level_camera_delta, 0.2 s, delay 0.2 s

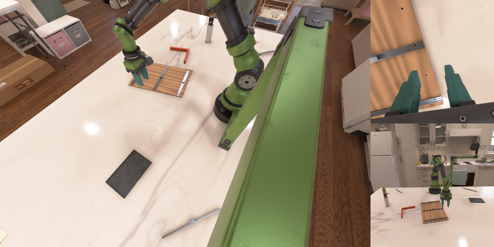R -208 457 511, 3 100 -1, -38 0 -92, 40. Camera 530, 0 87 50, 100 0 0

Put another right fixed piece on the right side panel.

R531483412498510497500
